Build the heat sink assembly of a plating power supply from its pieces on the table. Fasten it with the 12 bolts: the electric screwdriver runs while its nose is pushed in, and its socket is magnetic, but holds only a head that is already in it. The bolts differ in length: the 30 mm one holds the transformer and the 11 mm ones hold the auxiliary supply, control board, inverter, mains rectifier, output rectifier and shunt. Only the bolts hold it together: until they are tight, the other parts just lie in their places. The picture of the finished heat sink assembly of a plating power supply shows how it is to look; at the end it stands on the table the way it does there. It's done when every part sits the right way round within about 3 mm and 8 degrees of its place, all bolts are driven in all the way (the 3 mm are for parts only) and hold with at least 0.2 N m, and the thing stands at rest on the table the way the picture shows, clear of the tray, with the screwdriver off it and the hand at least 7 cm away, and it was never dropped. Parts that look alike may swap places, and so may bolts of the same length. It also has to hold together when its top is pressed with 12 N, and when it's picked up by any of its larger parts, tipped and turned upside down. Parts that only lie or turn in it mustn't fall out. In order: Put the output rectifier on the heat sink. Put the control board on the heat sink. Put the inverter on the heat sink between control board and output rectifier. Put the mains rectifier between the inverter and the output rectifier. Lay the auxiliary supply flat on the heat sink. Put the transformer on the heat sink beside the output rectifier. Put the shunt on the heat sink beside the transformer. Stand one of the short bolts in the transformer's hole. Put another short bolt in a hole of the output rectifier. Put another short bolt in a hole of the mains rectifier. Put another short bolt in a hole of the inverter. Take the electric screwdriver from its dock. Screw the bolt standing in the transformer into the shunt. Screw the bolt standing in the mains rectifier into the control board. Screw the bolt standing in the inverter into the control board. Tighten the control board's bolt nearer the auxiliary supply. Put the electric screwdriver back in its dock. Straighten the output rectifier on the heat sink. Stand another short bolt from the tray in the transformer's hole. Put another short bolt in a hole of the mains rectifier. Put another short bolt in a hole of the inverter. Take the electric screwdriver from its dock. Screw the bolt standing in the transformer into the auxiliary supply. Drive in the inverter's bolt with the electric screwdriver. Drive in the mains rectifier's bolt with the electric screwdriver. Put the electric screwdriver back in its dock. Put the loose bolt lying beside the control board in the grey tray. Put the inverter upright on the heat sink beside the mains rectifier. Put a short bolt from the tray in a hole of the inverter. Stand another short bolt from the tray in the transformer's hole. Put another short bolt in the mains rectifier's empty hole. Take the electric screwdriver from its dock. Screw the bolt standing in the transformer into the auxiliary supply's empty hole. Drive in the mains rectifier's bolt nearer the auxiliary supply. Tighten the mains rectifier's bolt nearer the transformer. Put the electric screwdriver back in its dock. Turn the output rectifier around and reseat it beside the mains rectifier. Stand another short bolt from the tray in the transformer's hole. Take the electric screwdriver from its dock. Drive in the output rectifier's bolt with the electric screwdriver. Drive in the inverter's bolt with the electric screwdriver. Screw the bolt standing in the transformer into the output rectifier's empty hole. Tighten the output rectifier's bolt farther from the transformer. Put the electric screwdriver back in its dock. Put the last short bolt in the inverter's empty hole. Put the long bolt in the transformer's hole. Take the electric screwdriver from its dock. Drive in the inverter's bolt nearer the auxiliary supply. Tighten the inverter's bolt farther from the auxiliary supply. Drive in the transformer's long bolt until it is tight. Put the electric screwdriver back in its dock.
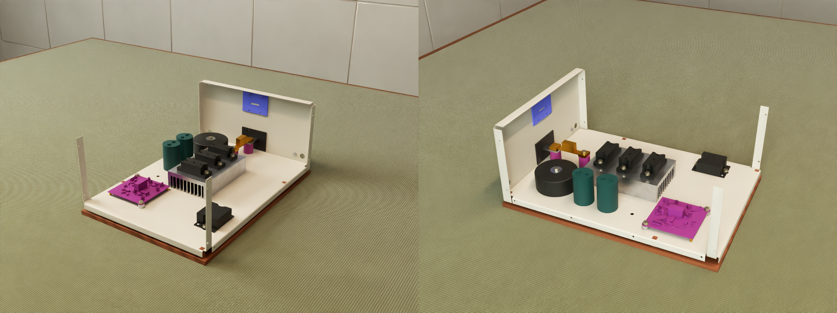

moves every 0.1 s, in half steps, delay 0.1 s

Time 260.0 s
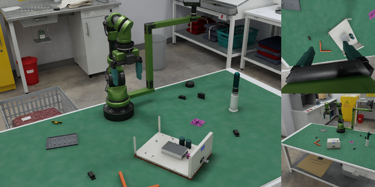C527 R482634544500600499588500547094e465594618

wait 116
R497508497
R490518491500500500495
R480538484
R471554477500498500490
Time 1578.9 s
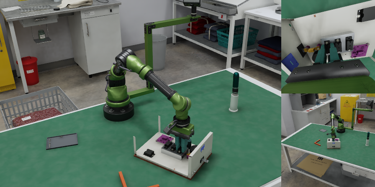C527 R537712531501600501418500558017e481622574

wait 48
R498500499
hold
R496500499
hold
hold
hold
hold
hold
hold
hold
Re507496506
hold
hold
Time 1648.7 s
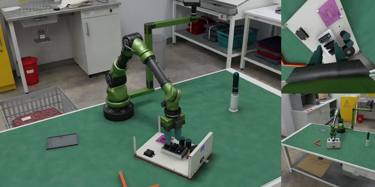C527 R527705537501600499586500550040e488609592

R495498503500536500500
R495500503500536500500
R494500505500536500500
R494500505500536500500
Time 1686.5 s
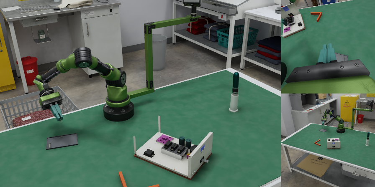C527 R403689567552555434422499438005e435619579

R545492482507464511500
R541496481507464511500
R540498479507464511500
R542500479505466510500
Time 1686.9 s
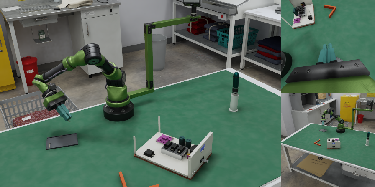C527 R413688563562563454441499419005e445616578

R542500479505466510500
R540500479505466510500
R539500480505466512500
R539500482505466512500
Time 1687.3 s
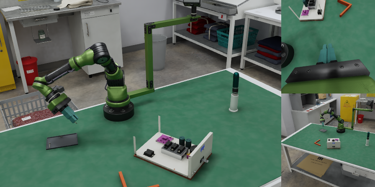C527 R422688559566570473464499407005e454615577

R538500484502464513500
R540502485500464513500
R539504487500466513500
R539502487500466513500
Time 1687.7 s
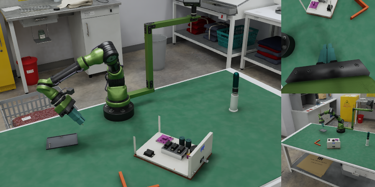C527 R430688555564577492490499401005e462614578

R541500487500466513500
R543500490500466513500
R542500492498466512500e545500509
R542500492497464511500
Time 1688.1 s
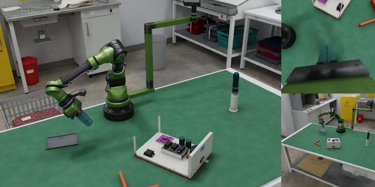C527 R439688553556583508515499401005e472613580

R542502494497464511500
R542502494495466511500
R540502493495466511500
R542502494495466511500
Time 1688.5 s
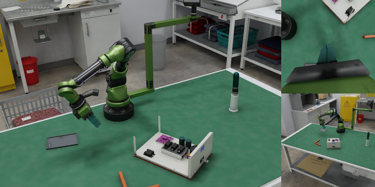C527 R448689551545588519540499409005e481613583

R542502494495464511500
R543504496493464510500
R542504498491466510500e541498531
R542502500489466509500
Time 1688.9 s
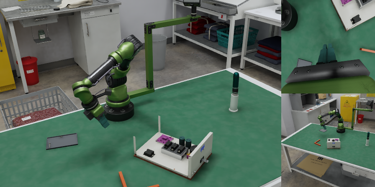C527 R457689550531592525563499422005e489611589

R542502500491466508500
R542500498491466508500
R547500497489464507500
R552500499489464507500
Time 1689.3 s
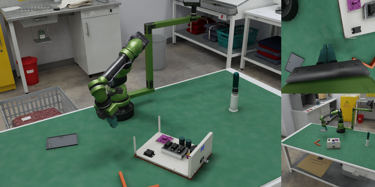C527 R466690550519595524581499441005e496610596

R565500501489466507500e532498545
R575502500488466505500
R584502498487466502500
R589500495487466502500
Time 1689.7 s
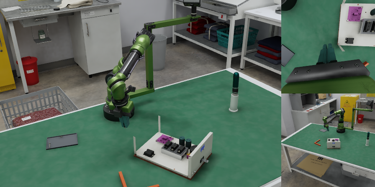C527 R479690549508598520593500464005e502609606

R593500495487466502500e530506540
R593502497489464503500
R587502497487464502500
R578502492487466500500
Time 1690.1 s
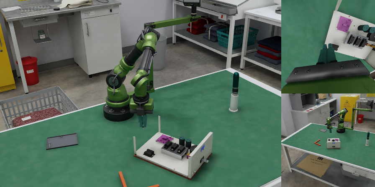C527 R499690549502599512599500490005e508610615

R570502490488466498500
R562502487487466496500
R558502486487464496500
R557500486487464496500e510506509
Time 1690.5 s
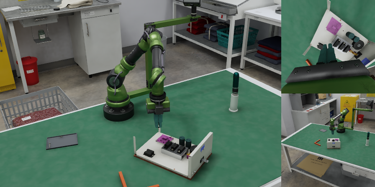C527 R514691547500600502599499515005e510611619

R555500483487466496500
R555502483487466496500
R555504483489466495500
R555506485489464495500
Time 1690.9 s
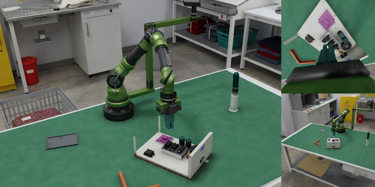C527 R526691543503600493591500541005e512612620

R555506485488464492500
R557508484488466490500
R557516484490466491500
R554526487490466493500
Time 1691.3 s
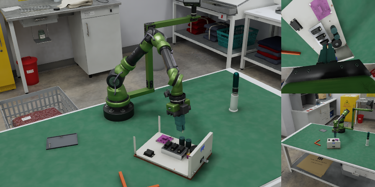C527 R538692539511599487578500563005e513613618

R549542490492470491500
R544556492494476492500e520524481
R529560494495482494500
R518556497497488497500
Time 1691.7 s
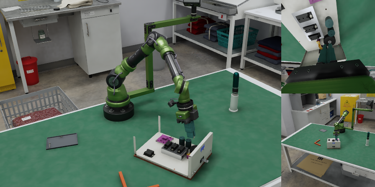C527 R549701537520597485562500579005e515617614

R507540498
R502524499
R500512500
hold
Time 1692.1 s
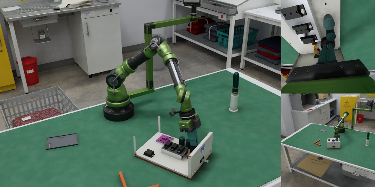C527 R551710536522596485557500582005e518620611

hold
hold
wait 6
R498502499
hold
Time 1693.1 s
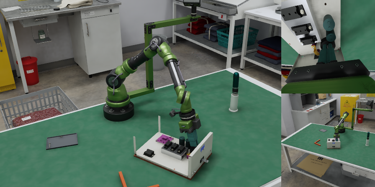C527 R551711536522596485557500582005e518620611

R498502499
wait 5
R500502500
R499504502
hold
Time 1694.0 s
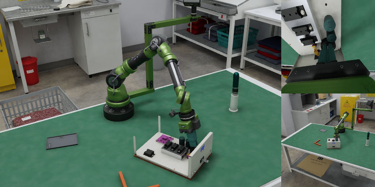C527 R551711536522596485558500582005e518620611

R500502500
R500502500
R500504500
hold
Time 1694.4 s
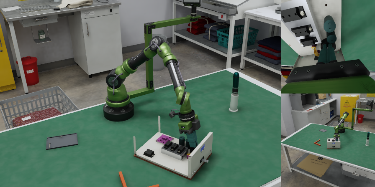C527 R551712537522596485558500582005e518621611

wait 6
R500502500
R500504500
hold
R500504500
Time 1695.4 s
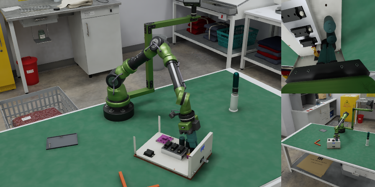C527 R551712537522596485558500582005e518621611

hold
hold
hold
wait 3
Re475480480
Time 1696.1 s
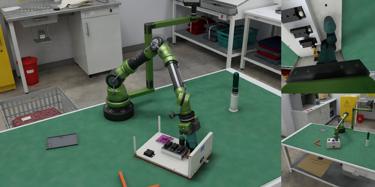C527 R551713537522596485558500582005e518621611

R500500500500500500509
R499498498
hold
hold
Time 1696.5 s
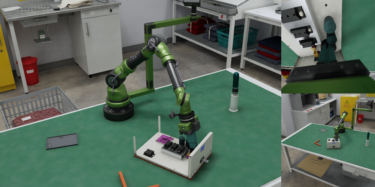C527 R551713536522596485557500582005e515619608

R501502498
hold
hold
R500500500500500500509
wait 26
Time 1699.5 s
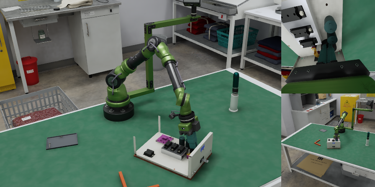C527 R551713536522596485557500582005e515619608

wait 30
R500500500500500500514
R500500500500500500507
hold
hold
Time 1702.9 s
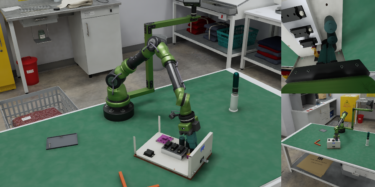C527 R551713536522596485557500582009e515619608

R500498500500500500497
R500492500
R500484500
R499478502
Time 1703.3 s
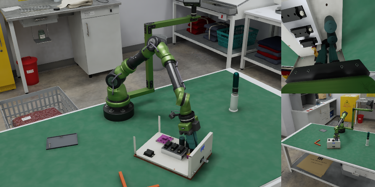C527 R551712536522596485558500582012e515619608

R501476504500502500500
R505478512502506499500
R513480521505514497500
R520480529507522498500
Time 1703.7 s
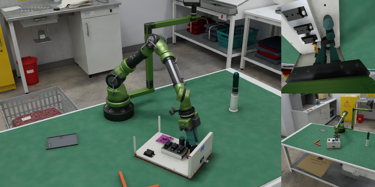C527 R551708537522596485559499581016e514616610

R528480540511528499509
R530478547511532497500
R529478550511534497500
R529478550513534498500e498490529
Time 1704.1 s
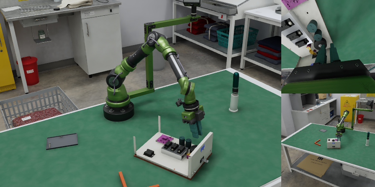C527 R556703545521597487574493567016e515615617

R530478547513534498508e488486517
R530476547511534497500e484482512
R532476547512532495500e482482511
R534476548512532495500e483484507
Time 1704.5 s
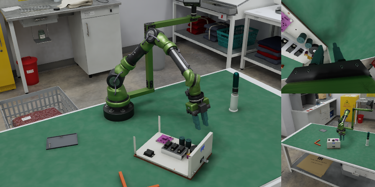C527 R563698556520598490588486546032e513612622

R534476548513534498508e486486506
R532476547513534498500e486488504
R530476547511534497500e486488504
R531476549511534497500e486488504
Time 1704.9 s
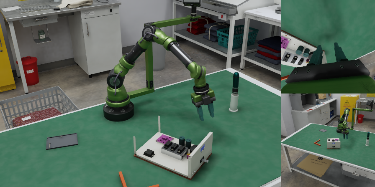C527 R570693566521598494596481521040e510609623

R531476549512534495508e486490504
R530476547514534496500e487490500
R532476547513534498500e490492499
R532478547511534497500e492494500
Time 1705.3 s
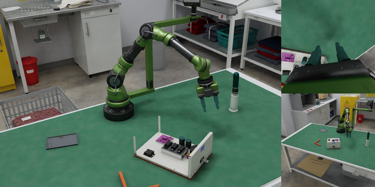C527 R576688577522597498597478495048e507607624

R531478549511534497507e491494502
R531478549512534495500e492494500
R531478549513534498500e494496498
R532478547513534498500e499498498
